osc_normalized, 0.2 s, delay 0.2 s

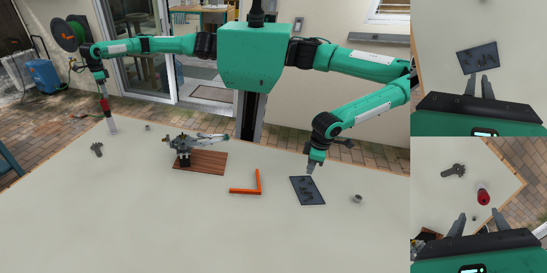R 411 -679 1019, -1 0 -100, -65 -76 0, 62. L 479 341 883, 0 0 -100, 100 -4 0, 14. Base. Camera 1177 195 1510, -73 -31 -61, -37 93 -3

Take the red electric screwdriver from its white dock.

[0.000, -0.029, -0.016, 0.000, 0.009, 0.054, -0.13, 0.001, -0.002, 0.000, 0.000, 0.000, 0.000, 0.74, 0.000, 0.000, 0.000]
